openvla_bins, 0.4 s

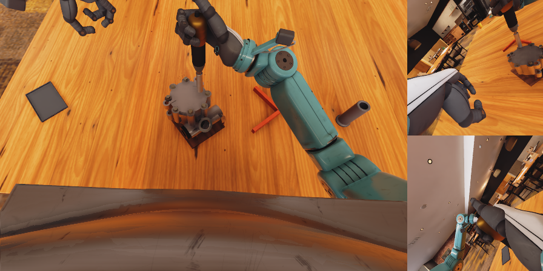R -56 -178 336, -84 31 -45, -45 -86 25, 0, tips 68 94 79, 21 39 83, 5 31 72. L -257 -261 480, 0 39 92, -78 57 -25, 8, tips 18 -30 107, 18 -64 108, 7 -43 74. Base. Head 3 66. Camera 594, 0 -40 -92

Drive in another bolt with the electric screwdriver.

81 134 124 128 128 128 0 128 128 128 128 128 128 128 128 128 128 128 128 128 128 128 22 128 128 128 128 128 128 128 128 128 128 128 128 128 128
